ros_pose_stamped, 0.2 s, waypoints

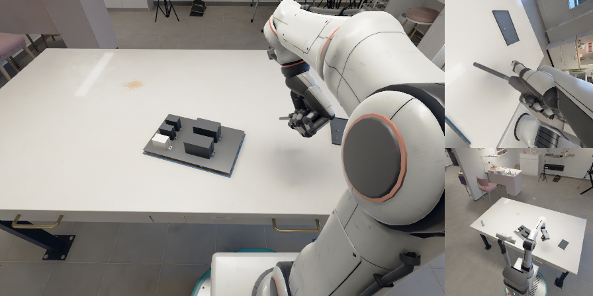R 421 -34 132, -42 30 -86, -9 -95 -29, 0, tips 93 135 113, 30 46 97, 8 45 81, -16 45 74, -41 59 63. Base. Head 0 50. Camera 18 156 592, 64 0 -77, 0 -100 0
pose: {position: {x: 0.4206, y: -0.0342, z: 0.1318}, orientation: {x: -0.963, y: 0.009, z: 0.219, w: 0.155}}
gripper: {position: 0.0000}
thumb: {thumb_x: 0.0926, thumb_y: 0.1353, thumb_z: 0.1128}
index: {index_x: 0.0301, index_y: 0.0455, index_z: 0.0970}
middle: {middle_x: 0.0077, middle_y: 0.0455, middle_z: 0.0810}
ring: {ring_x: -0.0161, ring_y: 0.0453, ring_z: 0.0740}
little: {little_x: -0.0414, little_y: 0.0595, little_z: 0.0635}
base: {forward: 0.0000, left: 0.0000, turn_left: 0.000}
head: {pan: 0.000, tilt: 0.874}

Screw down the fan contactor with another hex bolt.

pose: {position: {x: 0.4268, y: -0.0879, z: 0.1336}, orientation: {x: -0.963, y: -0.057, z: 0.248, w: 0.086}}
thumb: {thumb_x: 0.0911, thumb_y: 0.1356, thumb_z: 0.1135}
index: {index_x: 0.0304, index_y: 0.0458, index_z: 0.0928}
middle: {middle_x: 0.0078, middle_y: 0.0486, middle_z: 0.0814}
ring: {ring_x: -0.0163, ring_y: 0.0475, ring_z: 0.0713}
little: {little_x: -0.0414, little_y: 0.0595, little_z: 0.0636}
